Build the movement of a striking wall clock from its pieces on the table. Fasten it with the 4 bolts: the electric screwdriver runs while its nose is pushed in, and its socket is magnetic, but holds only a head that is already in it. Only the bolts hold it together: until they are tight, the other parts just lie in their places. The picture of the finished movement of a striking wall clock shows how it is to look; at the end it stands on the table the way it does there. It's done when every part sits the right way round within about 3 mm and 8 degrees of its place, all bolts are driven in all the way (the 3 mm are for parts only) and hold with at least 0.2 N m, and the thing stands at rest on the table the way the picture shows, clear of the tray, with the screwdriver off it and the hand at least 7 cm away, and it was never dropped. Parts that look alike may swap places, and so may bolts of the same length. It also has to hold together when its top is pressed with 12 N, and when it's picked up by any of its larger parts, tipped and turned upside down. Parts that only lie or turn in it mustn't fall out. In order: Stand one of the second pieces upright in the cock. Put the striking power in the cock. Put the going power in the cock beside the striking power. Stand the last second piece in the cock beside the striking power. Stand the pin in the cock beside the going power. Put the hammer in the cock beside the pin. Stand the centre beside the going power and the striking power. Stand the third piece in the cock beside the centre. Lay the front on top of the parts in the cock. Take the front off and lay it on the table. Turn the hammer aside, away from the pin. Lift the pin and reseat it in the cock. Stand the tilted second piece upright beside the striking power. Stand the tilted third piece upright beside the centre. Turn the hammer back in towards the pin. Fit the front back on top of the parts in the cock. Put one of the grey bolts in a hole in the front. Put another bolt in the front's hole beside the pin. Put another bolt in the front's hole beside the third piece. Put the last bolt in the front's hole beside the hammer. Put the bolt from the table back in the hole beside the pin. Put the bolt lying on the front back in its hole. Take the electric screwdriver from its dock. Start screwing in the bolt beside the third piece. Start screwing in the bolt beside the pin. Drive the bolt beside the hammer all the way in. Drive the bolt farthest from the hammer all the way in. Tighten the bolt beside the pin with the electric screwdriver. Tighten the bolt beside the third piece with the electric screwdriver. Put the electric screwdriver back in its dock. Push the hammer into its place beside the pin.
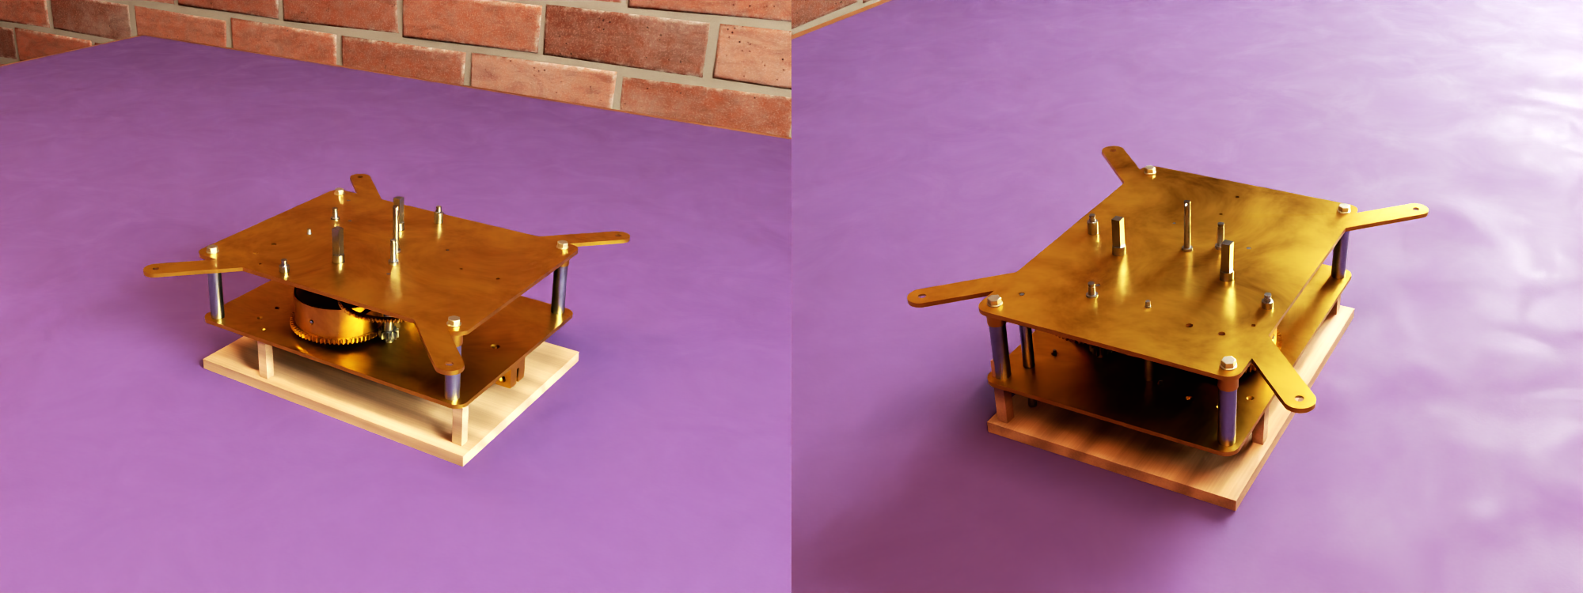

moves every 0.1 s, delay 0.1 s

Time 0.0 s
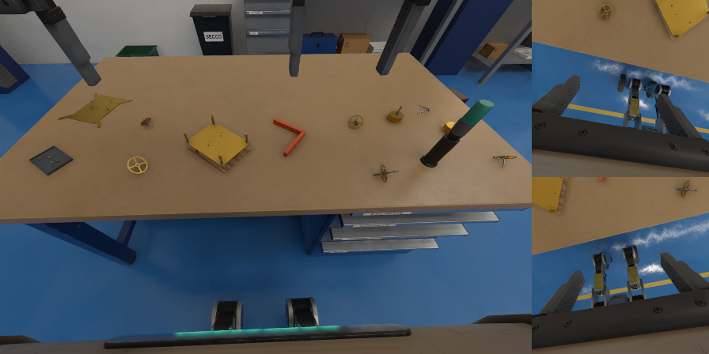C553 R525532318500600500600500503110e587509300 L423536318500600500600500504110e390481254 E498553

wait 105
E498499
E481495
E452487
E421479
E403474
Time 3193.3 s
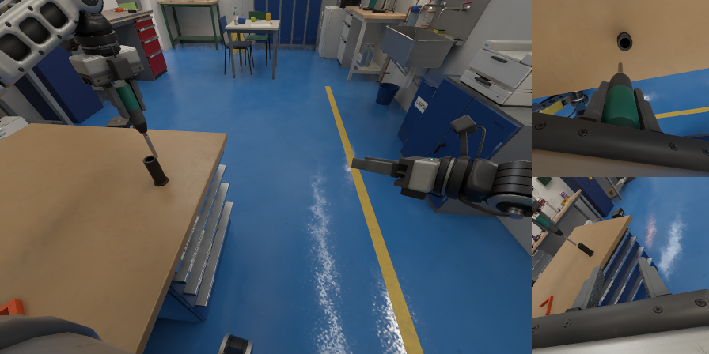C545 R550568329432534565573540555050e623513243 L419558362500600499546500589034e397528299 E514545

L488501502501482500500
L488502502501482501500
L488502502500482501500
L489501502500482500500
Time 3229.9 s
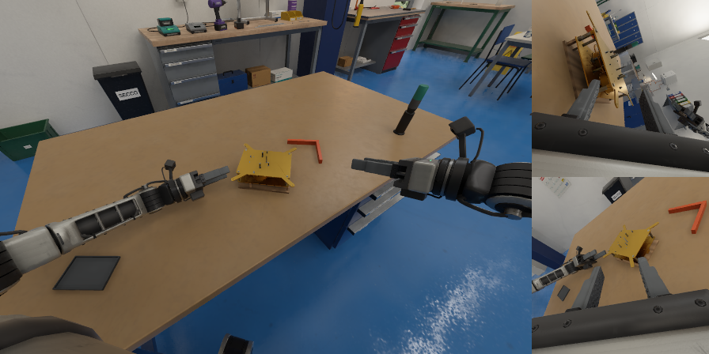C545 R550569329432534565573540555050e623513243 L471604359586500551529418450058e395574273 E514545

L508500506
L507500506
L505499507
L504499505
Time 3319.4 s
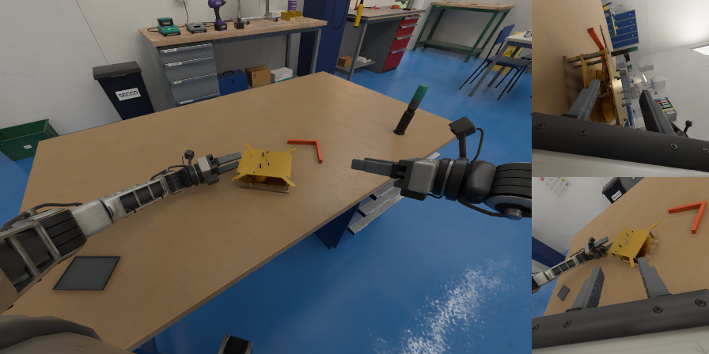C545 R550569329432534565573540555050e623513243 L479606374588499547520411460058e408575287 E514545

L500499481506498503500
L501499485505499502500
L502498489504500502500
L505499495502500501500
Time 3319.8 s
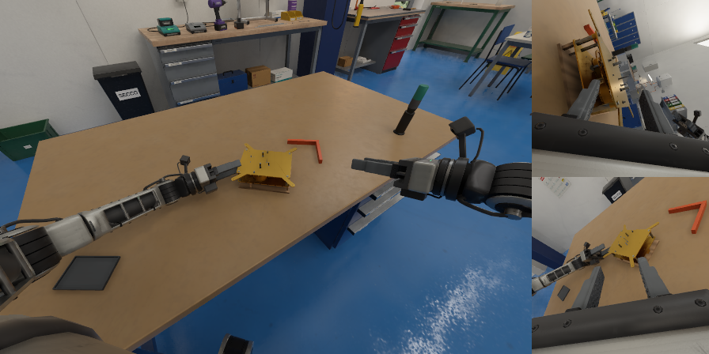C545 R550569329432534565573540555050e623513243 L479605366587499550526416452058e402576280 E514545

L507501501
L509501504
L508500504
L506500503
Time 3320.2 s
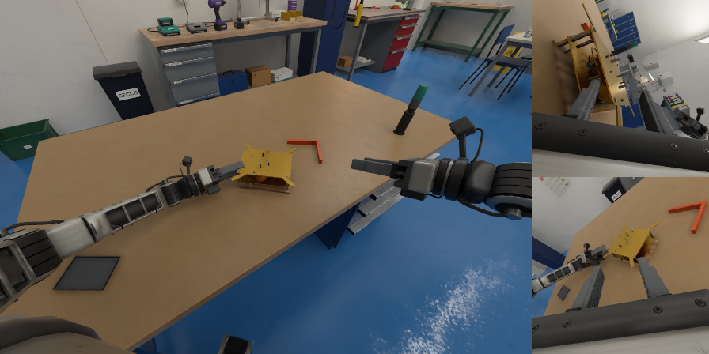C545 R550569329432534565573540555050e623513243 L481605366587499550527417451058e403577280 E514545

L505499503
hold
L502500501
hold
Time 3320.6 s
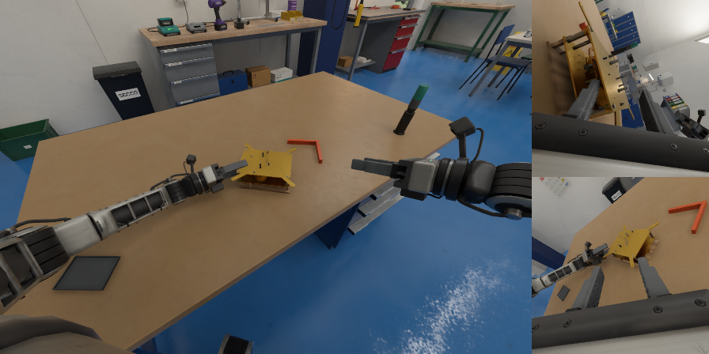C545 R550569329432534565573540555050e623513243 L483605367587499550527417451058e405578281 E514545

hold
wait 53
L500500500501500501500
L501500501
L502500502501499502500
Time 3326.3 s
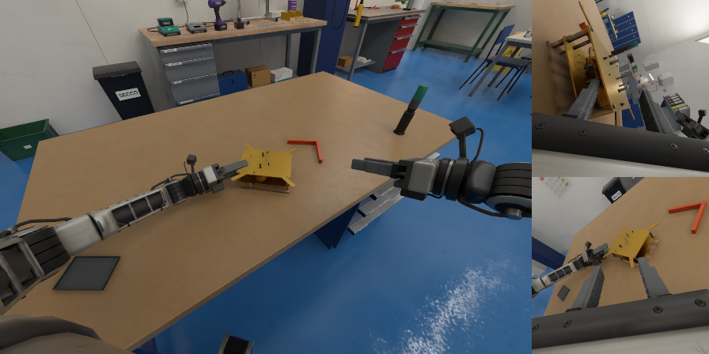C545 R550569329432534565573540555050e623513243 L484605367587499549527417451058e405578281 E514545

L502500501
L501500500
L501500500
hold
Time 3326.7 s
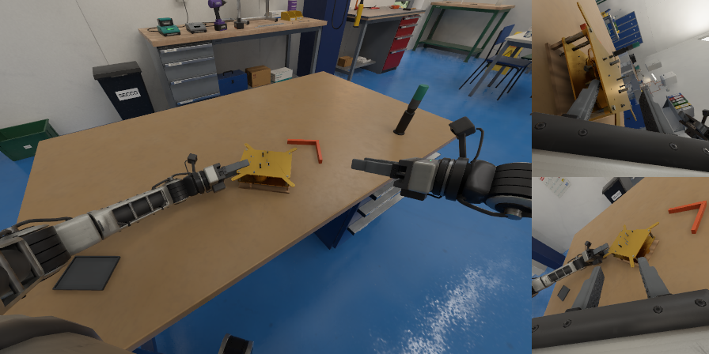C545 R550569329432534565573540555050e623513243 L484605367586500550529418450058e405578281 E514545

L502499501
hold
hold
hold
L501500501
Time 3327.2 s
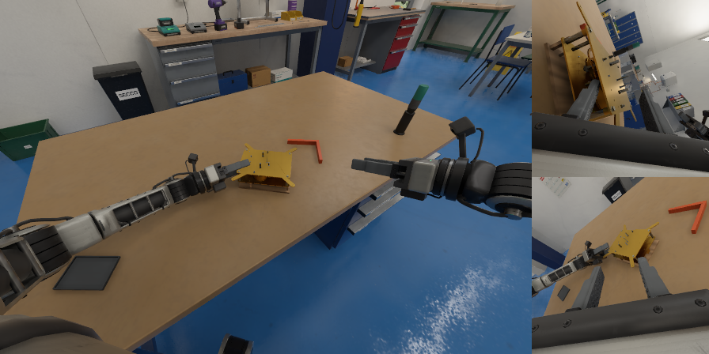C545 R550569329432534565573540555050e623513243 L485605368586500550529418450058e405578282 E514545

hold
hold
L501500501
hold
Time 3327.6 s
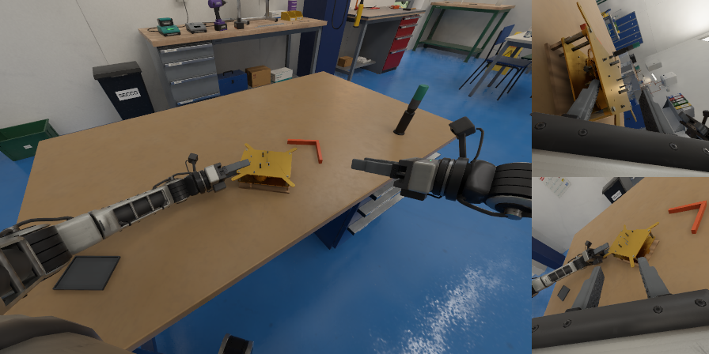C545 R550569329432534565573540555050e623513243 L485605368586500550529418450058e405578282 E514545

L501500502
L500500502
hold
hold
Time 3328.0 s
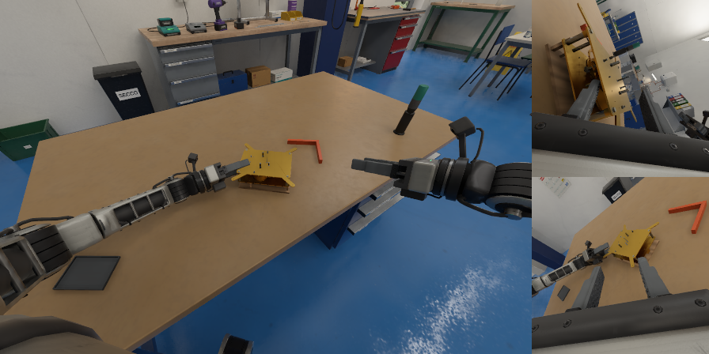C545 R550569329432534565573540555050e623513243 L485605368586500550529418450058e405577282 E514545

hold
hold
hold
hold
L501500500
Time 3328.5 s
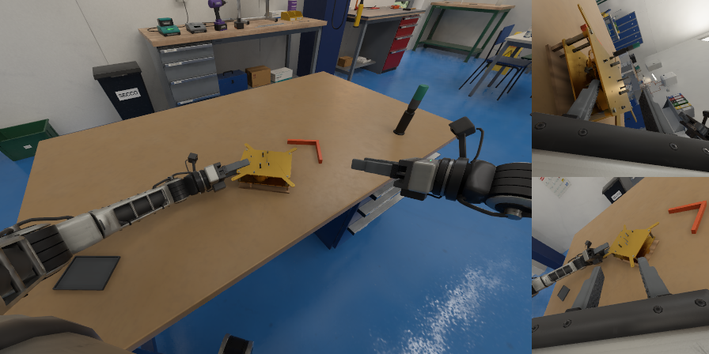C545 R550569329432534565573540555050e623513243 L485605368586500550529418450058e405577282 E514545

hold
hold
hold
hold
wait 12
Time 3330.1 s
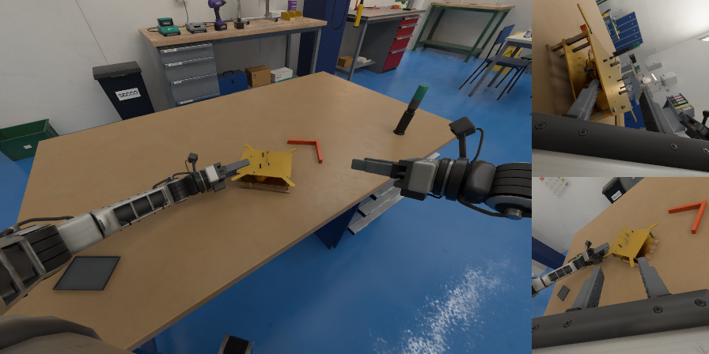C545 R550569329432534565573540555050e623513243 L485605368586500550529418450058e405577282 E514545

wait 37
L500500500
L499499500
L498499499
L497500499e499502497
L496501498
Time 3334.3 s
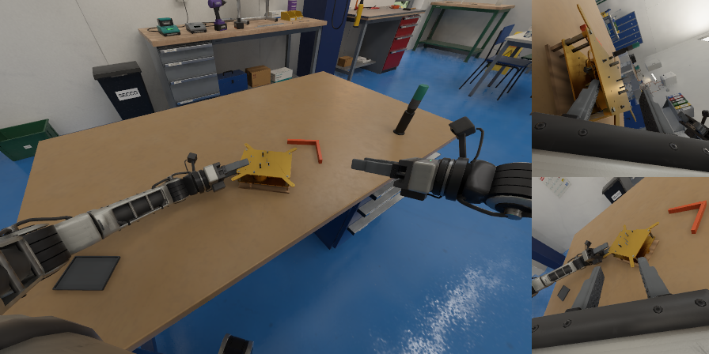C545 R550569329432534565573540555050e623513243 L484605368586500550529418450058e405577282 E514545

L495501496
L493500496
L493500496
L492500497
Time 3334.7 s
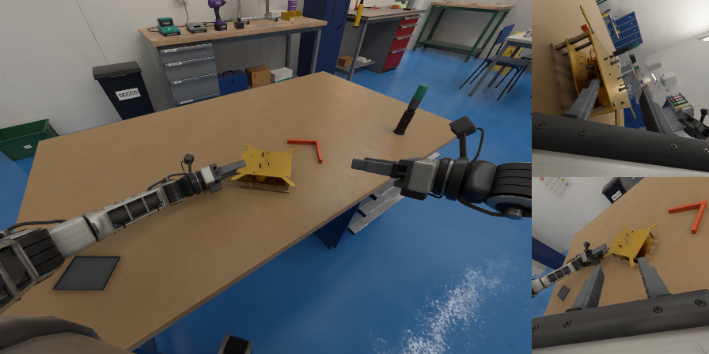C545 R550569329432534565573540555050e623513243 L482605366586500550529418450058e404577280 E514545

L492501497
L494501500499501499500
L497500506497501498500
L499499511496501498500
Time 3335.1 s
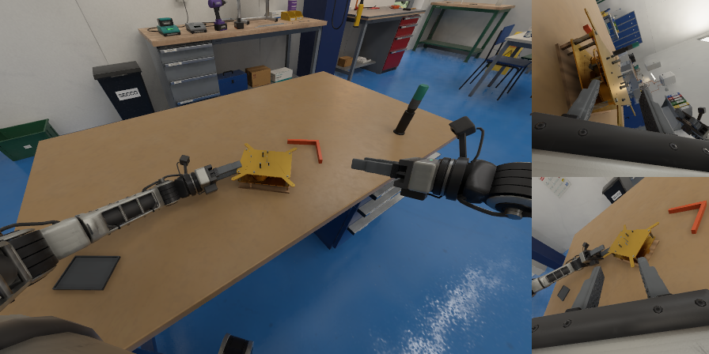C545 R550569329432534565573540555050e623513243 L479605366587500550528417451058e402577279 E514545

L500500514495501497500
L501500517494502496500
L501501518493502496500
L501501519493502496500
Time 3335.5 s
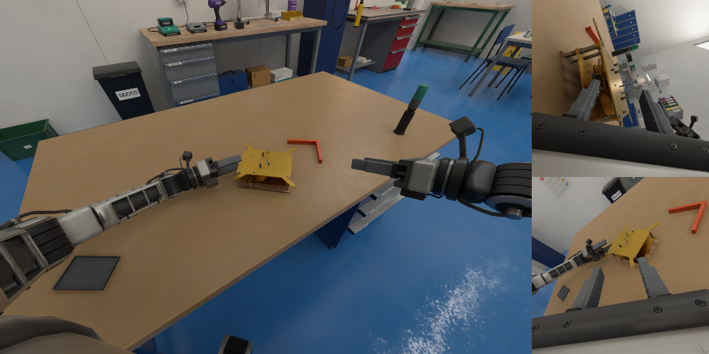C545 R550569329432534565573540555050e623513243 L479605373588499548522412457058e406576284 E514545

L500501520493502496500
L502501518494501496500
L503501513496501497500
L505500508
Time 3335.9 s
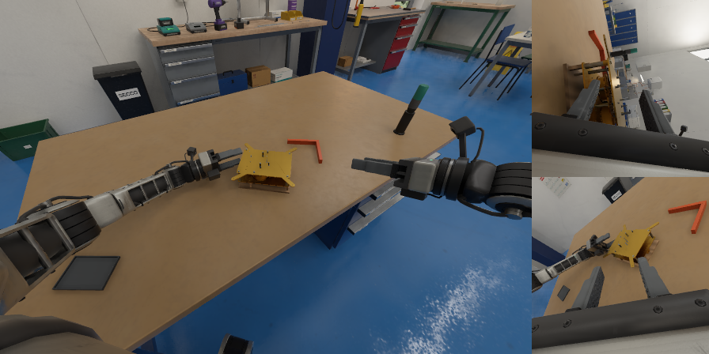C545 R550569329432534565573540555050e623513243 L479605380589498546516407465058e414575292 E514545

L508499505499500500500
L510500504
L509500504
L508500504
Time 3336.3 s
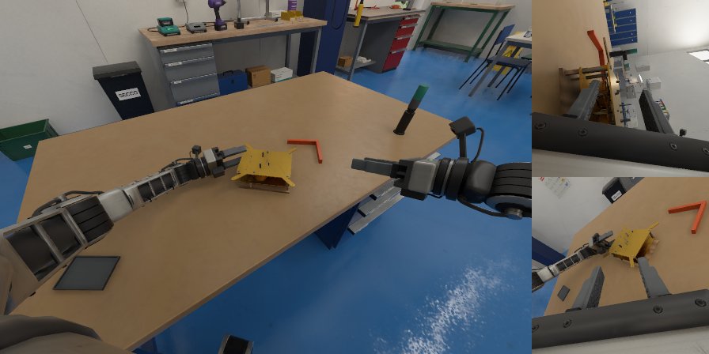C545 R550569329432534565573540555050e623513243 L483605383589498545515407467058e418574295 E514545

L508500503
L506500503
L504501502
hold
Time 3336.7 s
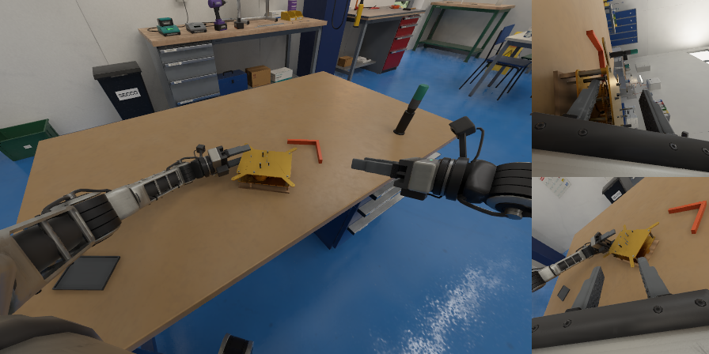C545 R550569329432534565573540555050e623513243 L486605384589498545515407467058e421574296 E514545

L501500500
hold
hold
L500500500
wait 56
L501500500500500501500
L501500501
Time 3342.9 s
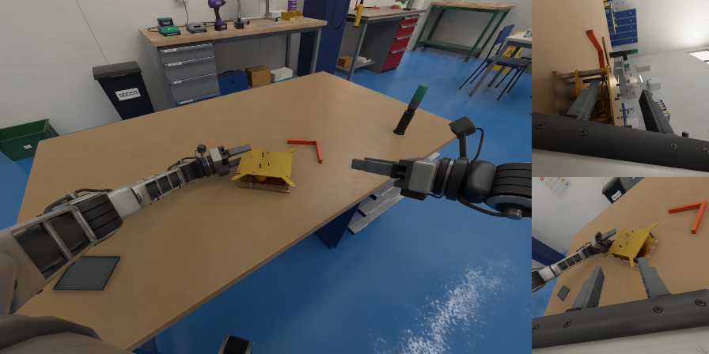C545 R550569329432534565573540555050e623513243 L486605384589499545515407467058e421575297 E514545

L501500501
hold
L501500500
L501500500
L502500500
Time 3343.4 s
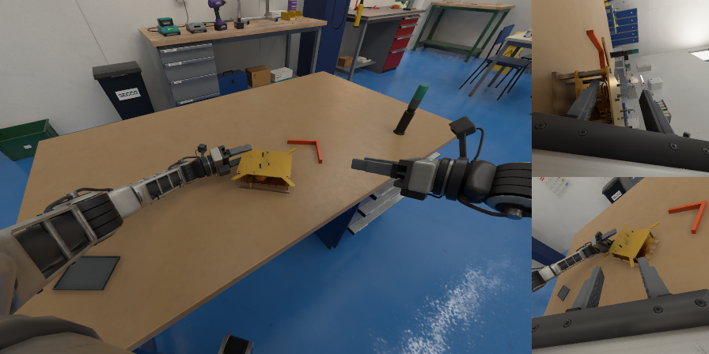C545 R550569329432534565573540555050e623513243 L487605385589499545516407467058e421574297 E514545

hold
hold
hold
hold
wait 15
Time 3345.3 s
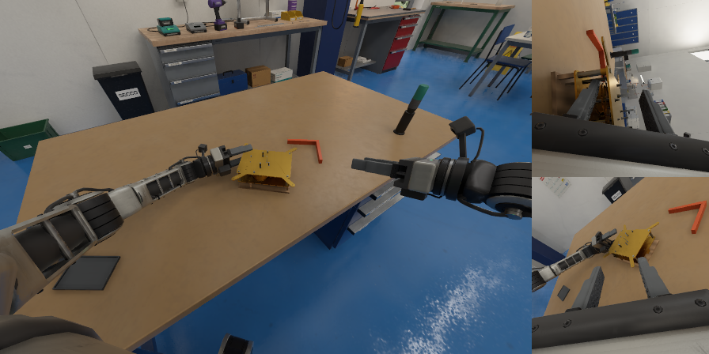C545 R550569329432534565573540555050e623513243 L487605385589499545516407467058e422574297 E514545

hold
hold
hold
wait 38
L501500500501500500500
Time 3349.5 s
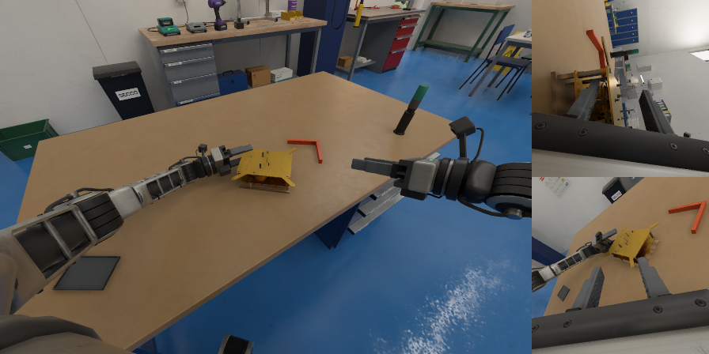C545 R550569329432534565573540555050e623513243 L487605385589499545516407467058e422574297 E514545

hold
hold
hold
hold
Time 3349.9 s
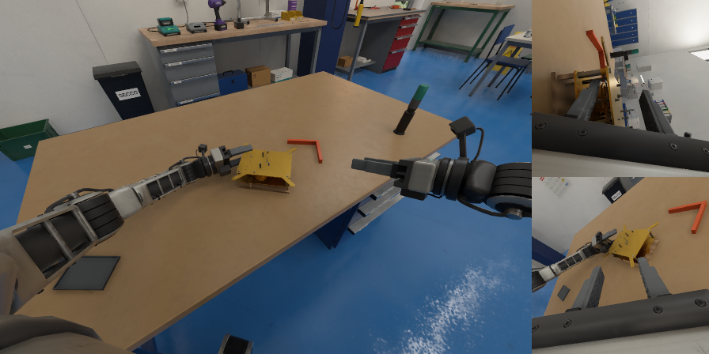C545 R550569329432534565573540555050e623513243 L487605385589499545516407466058e422575297 E514545

hold
hold
hold
hold
hold
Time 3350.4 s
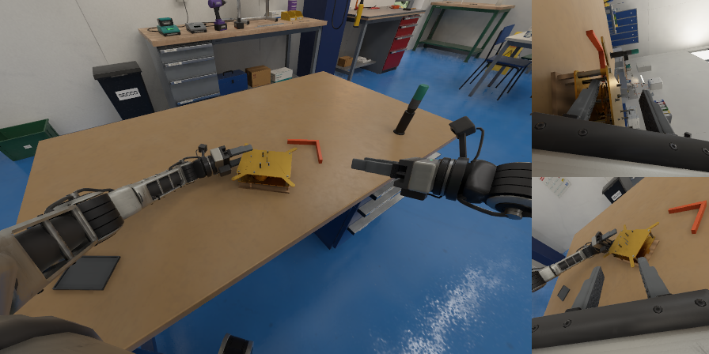C545 R550569329432534565573540555050e623513243 L487605385589499545516407466058e422575297 E514545

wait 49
L501500501
L501500501501500501500
hold
hold
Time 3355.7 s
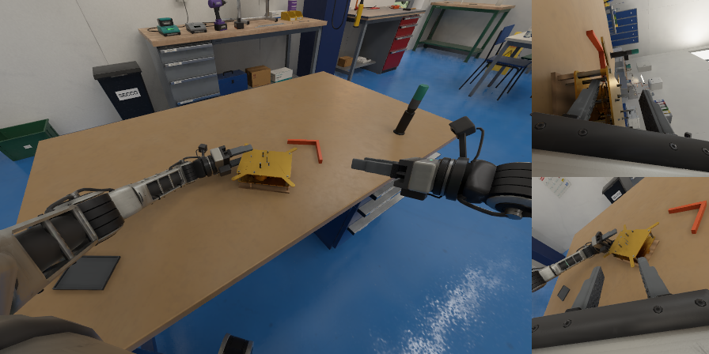C545 R550569329432534565573540555050e623513243 L487605385589499545517408466058e422574297 E514545

hold
hold
hold
hold
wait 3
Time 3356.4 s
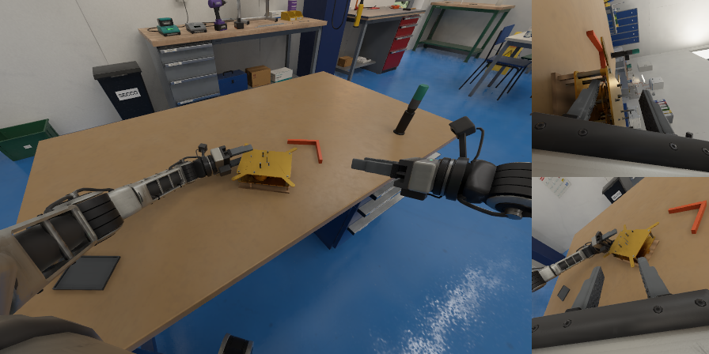C545 R550569329432534565573540555050e623513243 L487605385589500545517408465058e422574297 E514545

hold
hold
hold
hold
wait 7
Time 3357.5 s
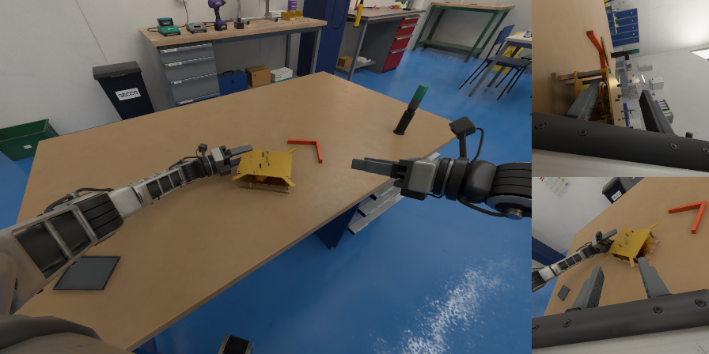C545 R550569329432534565573540555050e623513243 L487605385589500545517408465058e422574297 E514545

hold
hold
hold
hold
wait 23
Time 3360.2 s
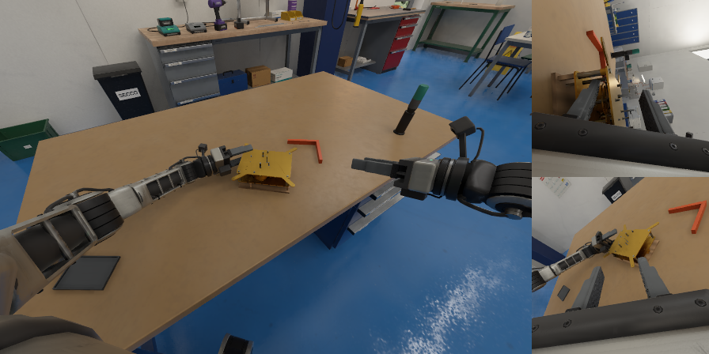C545 R550569329432534565573540555050e623513243 L487605385589500545517408465058e422574297 E514545

hold
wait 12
L501500501501500500500
hold
hold
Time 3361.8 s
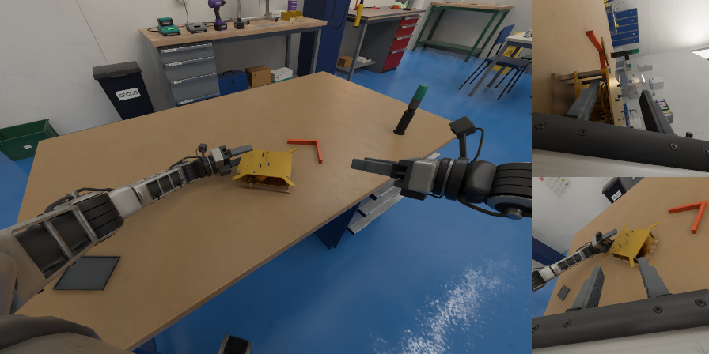C545 R550569329432534565573540555050e623513243 L487606385589499545517408465058e422574297 E514545

hold
hold
hold
hold
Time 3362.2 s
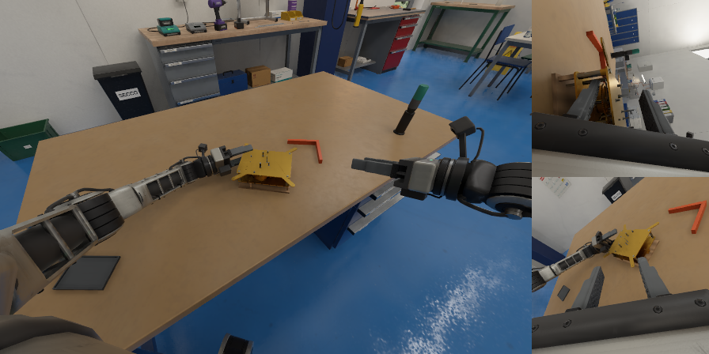C545 R550569329432534565573540555050e623513243 L487606385589499545517408465058e422574297 E514545

hold
hold
hold
hold
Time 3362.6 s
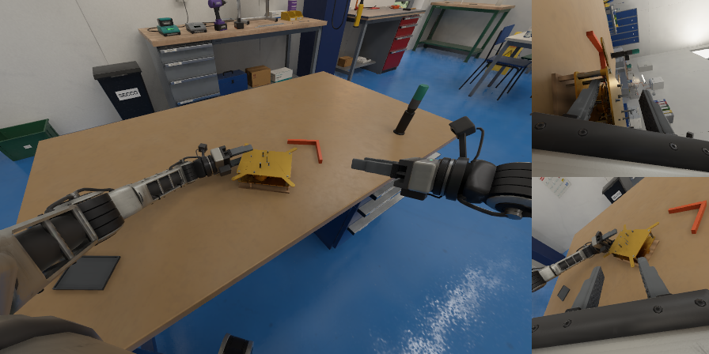C545 R550569329432534565573540555050e623513243 L487606385589499545517408465058e422574297 E514545

hold
hold
hold
hold
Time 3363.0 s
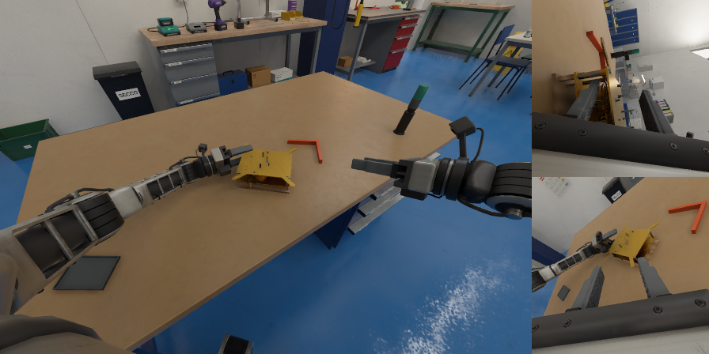C545 R550569329432534565573540555050e623513243 L487606385589499545517408465058e422574297 E514545

hold
hold
hold
hold
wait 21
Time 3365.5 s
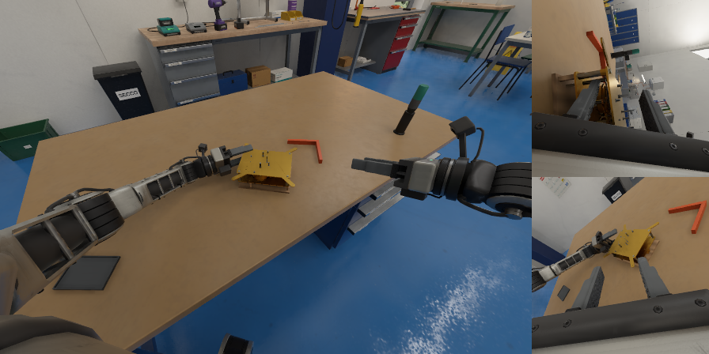C545 R550569329432534565573540555050e623513243 L487606385589499545517408465058e422574297 E514545

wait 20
L500500500
L499500499
L497500498
L495500497
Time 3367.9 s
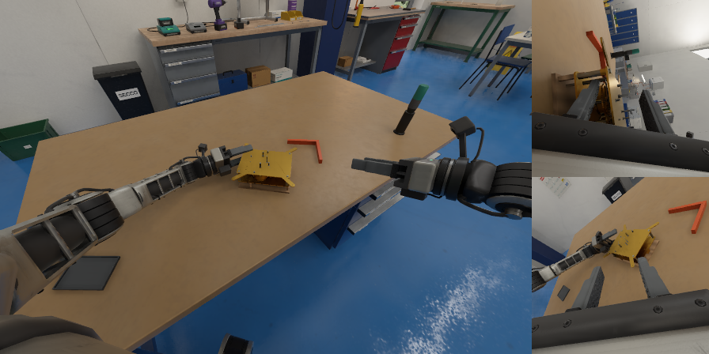C545 R550569329432534565573540555050e623513243 L487605384589499545517408465058e422575297 E514545

L494500498
L495500499
L496501499
hold
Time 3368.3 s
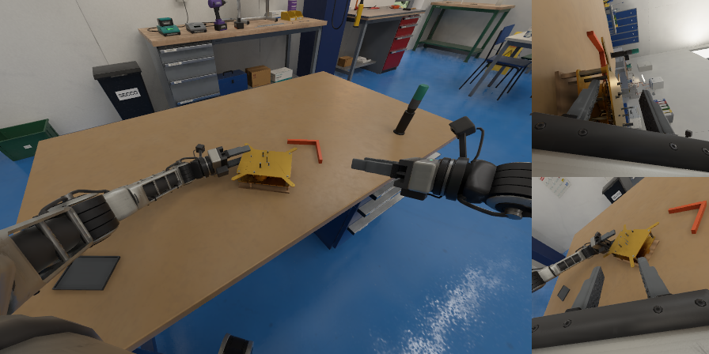C545 R550569329432534565573540555050e623513243 L485605384589499545517408465058e420575296 E514545

hold
hold
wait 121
L498500499
L495500498498500499500
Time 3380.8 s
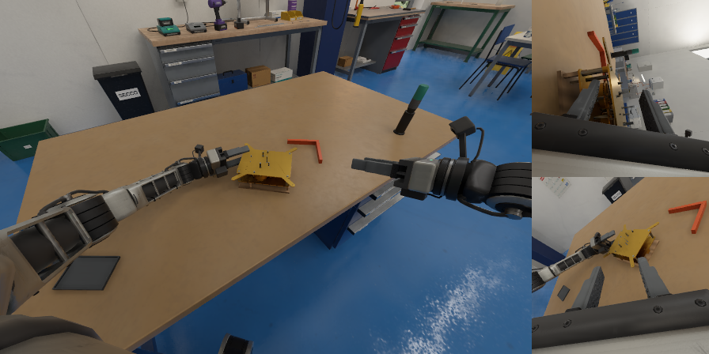C545 R550569329432534565573540555050e623513243 L485606383589499545517408465058e420575296 E514545

L493500497
L491499497
L490499495
L492499492501500501500
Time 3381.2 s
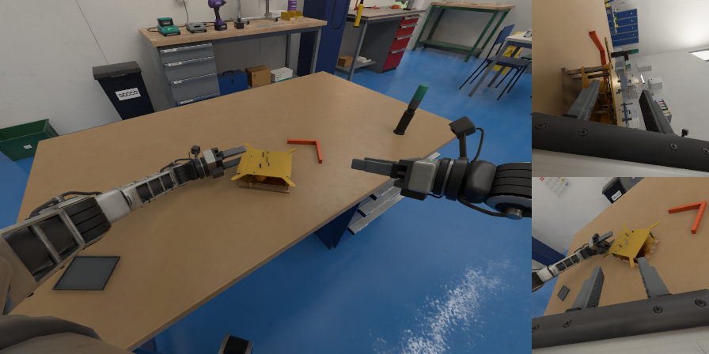C545 R550569329432534565573540555050e623513243 L481605382589499546516407466058e417574294 E514545

L494500487504499502500
L497500482506499503500
L499500480506499504500
L499499481507498504500
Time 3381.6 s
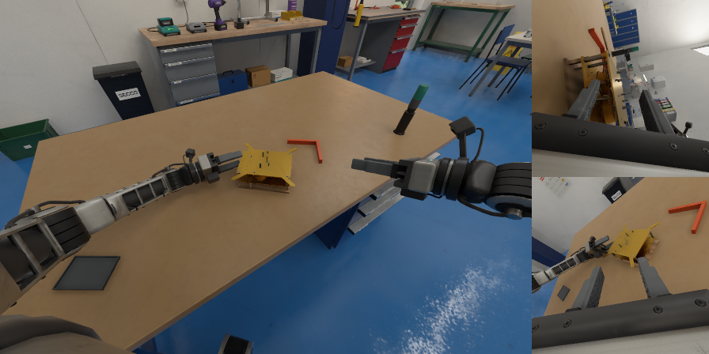C545 R550569329432534565573540555050e623513243 L479605376589500546520410461058e410575289 E514545

L499499482507498503500
L499500484506499503500
L499500488504499502500
L499500492503499501500
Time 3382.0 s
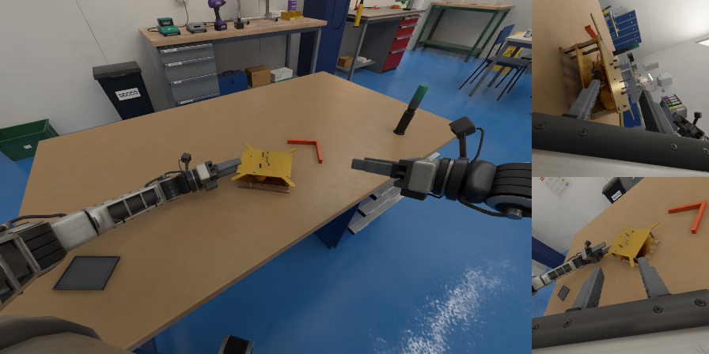C545 R550569329432534565573540555050e623513243 L479605368587500549526415453058e404576282 E514545

L500500496
hold
hold
hold
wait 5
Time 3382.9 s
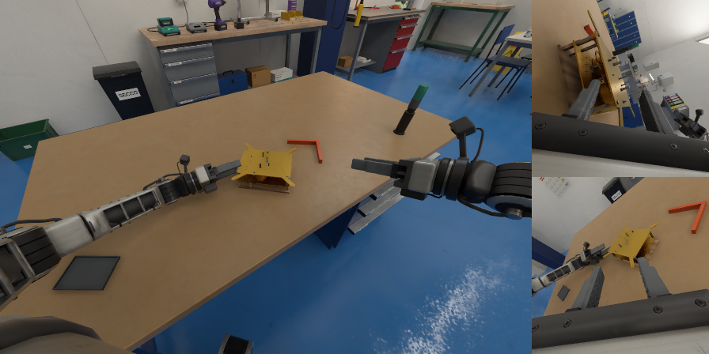C545 R550569329432534565573540555050e623513243 L478605367587499549527416452058e402576280 E514545

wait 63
L497500498
L491499496
L484496493
L479493491
L477488491
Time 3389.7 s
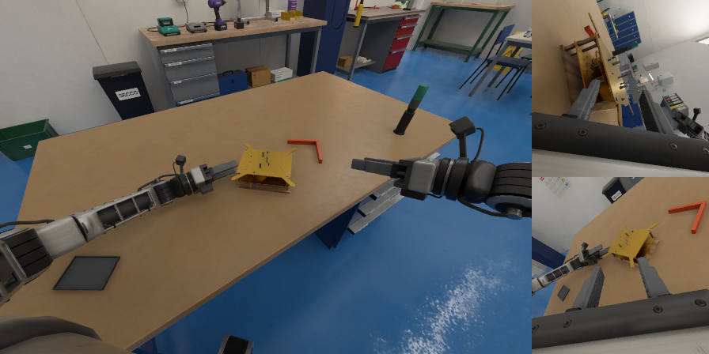C545 R550569329432534565573540555050e623513243 L475604365587499549527416452058e400575278 E514545

L476482491
L478478491
L480475493
L483474494
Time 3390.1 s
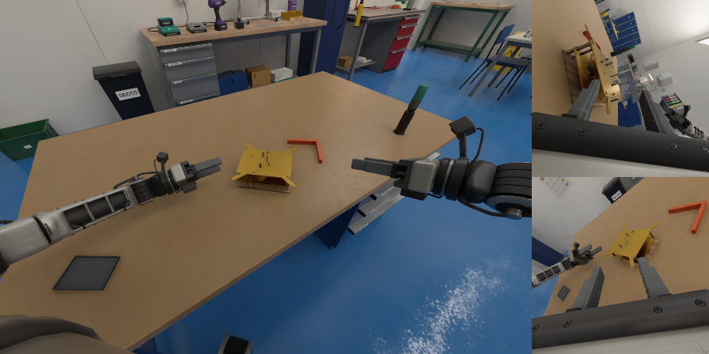C545 R550569329432534565573540555050e623513243 L465597361587500549527416452058e391568273 E514545

L486474495
L490478496
L494484497
L497491498
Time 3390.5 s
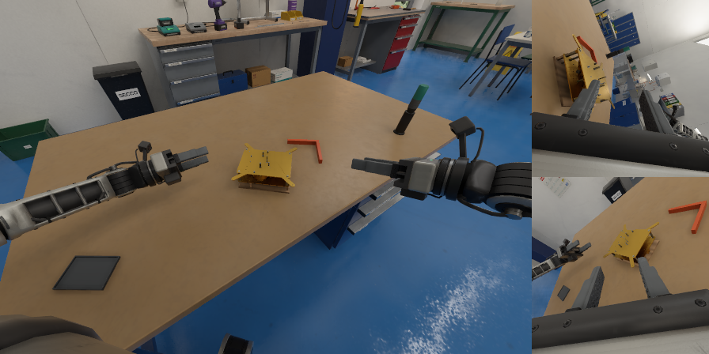C545 R550569329432534565573540555050e623513243 L458586359587500549527416452058e384559270 E514545

hold
hold
hold
L500500500
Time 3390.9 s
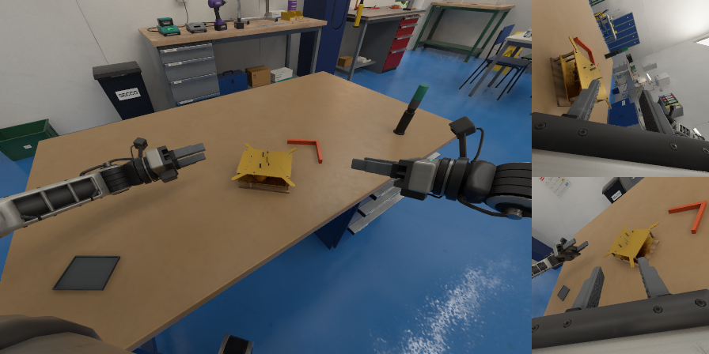C545 R550569329432534565573540555050e623513243 L458584358587500549527416452058e383557270 E514545

hold
hold
hold
hold
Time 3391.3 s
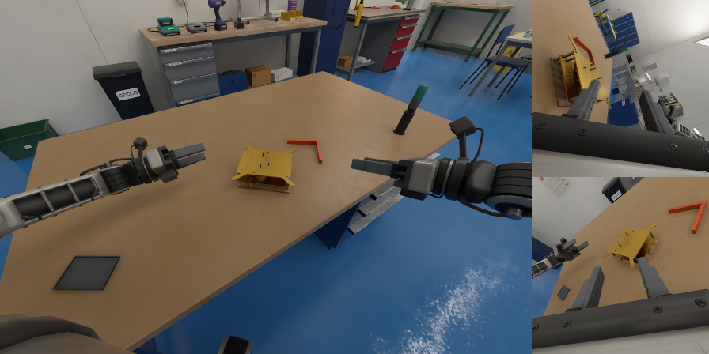C545 R550569329432534565573540555050e623513243 L458584358587499549527416452058e383557270 E514545

hold
hold
hold
hold
